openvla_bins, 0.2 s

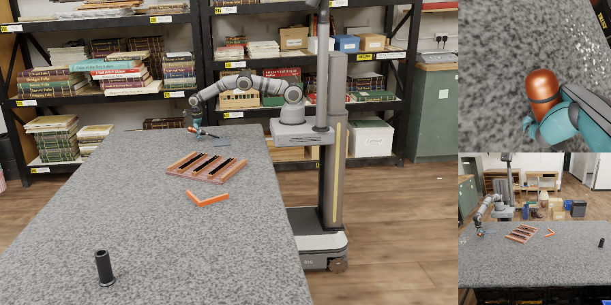R -174 -88 2238, 27 94 -23, -20 29 94, 0, tips 13 33 102, 17 39 104, 3 35 101. Base. Camera 743, -6 -93 -36

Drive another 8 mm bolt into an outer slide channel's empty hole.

129 128 127 128 128 128 0 128 128 128 128 128 128 128 128 128 128 128 128
